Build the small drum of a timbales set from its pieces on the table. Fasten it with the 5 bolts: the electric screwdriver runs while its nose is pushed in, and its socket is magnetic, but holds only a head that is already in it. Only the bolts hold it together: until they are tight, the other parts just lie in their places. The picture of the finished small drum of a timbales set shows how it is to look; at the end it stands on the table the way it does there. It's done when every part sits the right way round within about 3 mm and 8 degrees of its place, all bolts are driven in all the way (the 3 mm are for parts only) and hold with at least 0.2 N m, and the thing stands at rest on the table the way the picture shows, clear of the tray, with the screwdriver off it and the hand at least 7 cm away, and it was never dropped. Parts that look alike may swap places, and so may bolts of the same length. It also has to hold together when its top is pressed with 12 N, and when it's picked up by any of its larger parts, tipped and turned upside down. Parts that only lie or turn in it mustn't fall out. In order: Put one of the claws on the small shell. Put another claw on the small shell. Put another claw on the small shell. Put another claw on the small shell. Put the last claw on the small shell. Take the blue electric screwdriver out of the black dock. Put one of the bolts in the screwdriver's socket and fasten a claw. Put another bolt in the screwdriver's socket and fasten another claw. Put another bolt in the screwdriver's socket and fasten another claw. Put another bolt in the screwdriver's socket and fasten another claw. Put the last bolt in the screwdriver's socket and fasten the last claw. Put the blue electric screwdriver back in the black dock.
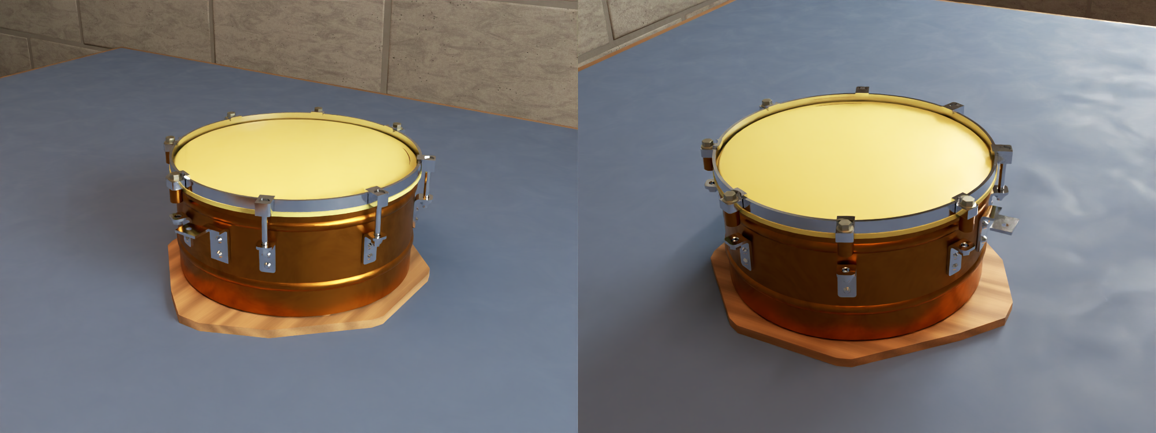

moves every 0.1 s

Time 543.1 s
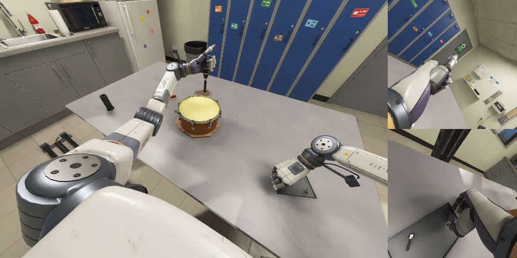C548 R589640303500600500408500461005t518533606i518561608m507543574r490540566l479539560e627558245 L529562418584490446448516416000t566405580i521462570m505464568r489467567l473462570e455590346 E532548

hold
hold
L499500499
L500500498
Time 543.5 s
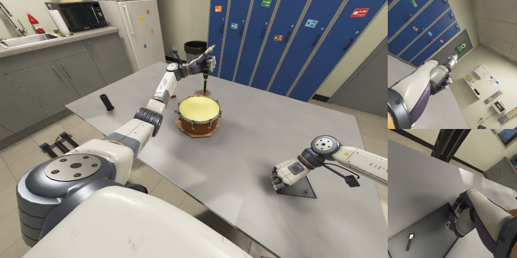C548 R589640303500600500408500461005t518533606i518561608m507543574r490540566l479539560e627558245 L528562418584490446448516416000t566405580i521462570m505464568r489467567l473462570e455591346 E532548

L501500498
L502499500
L502499501
L501499501
